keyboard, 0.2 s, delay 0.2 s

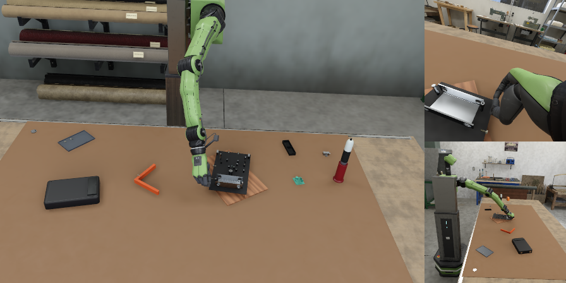R 40 1148 1224, 36 93 -4, -17 2 -98, 0, tips 17 39 106, 19 52 108, 7 45 63, -10 44 55. Base. Camera 1953, 3 60 80, 100 -4 0

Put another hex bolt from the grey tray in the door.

> f7 w1 k1
